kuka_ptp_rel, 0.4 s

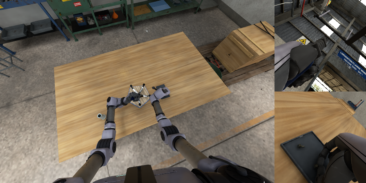R joints 14 -5 54 -45 -57 82, 510 -304 1, 0 0 -100, 51 -86 0, 0, tips 15 41 107, 21 52 109, 5 45 64, -12 42 57, -28 40 52. L joints 10 -7 69 122 -98 -31, 365 -41 304, -61 -72 33, -70 30 -64, 0, tips 66 -94 79, 21 -41 73, 5 -39 73, -11 -36 71, -28 -44 73. Torso joints 563. Base. Camera 215 -7 890, 36 -4 -93, -12 -99 0

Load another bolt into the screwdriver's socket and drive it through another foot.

R: PTP_REL {A1 -0.86, A2 -0.33, A3 3.69, A4 1.14, A5 -1.98, A6 -2.29}
R: SET_thumb({thumb_x 0.5, thumb_y -2.0, thumb_z 0.2})
L: PTP_REL {A1 0.13, A2 0.12, A3 0.35, A4 0.18, A5 0.23, A6 0.42}
